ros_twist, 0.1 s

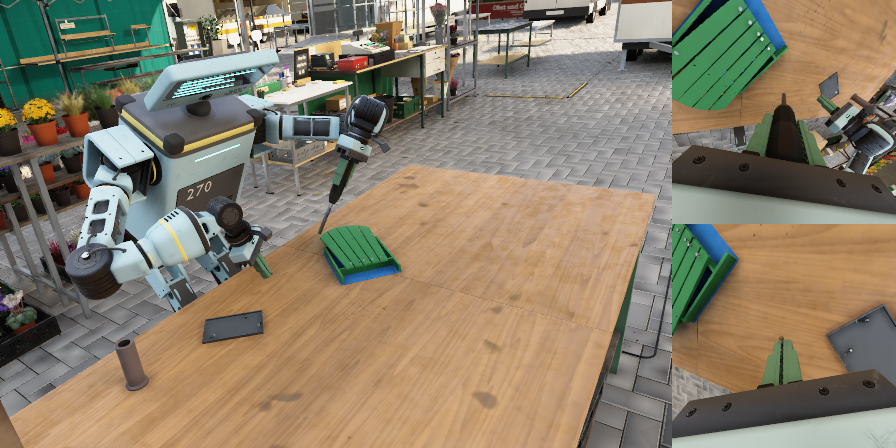R 429 -132 849, 15 33 -93, 40 -88 -25, 2. L 503 134 1023, -22 -47 -86, 6 -88 47, 33. Base. Camera 1285 -902 1484, -56 72 -41, 81 58 -9

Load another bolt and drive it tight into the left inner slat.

right_twist: {linear: {x: 0.021, y: 0.201, z: 0.036}, angular: {x: 0.35, y: -0.67, z: 0.85}}
right_gripper: {position: 0.000}
left_twist: {linear: {x: 0.000, y: 0.000, z: 0.000}, angular: {x: 0.00, y: 0.00, z: 0.00}}
left_gripper: {position: 0.000}
cmd_vel: {linear: {x: 0.000, y: 0.000}, angular: {z: 0.00}}
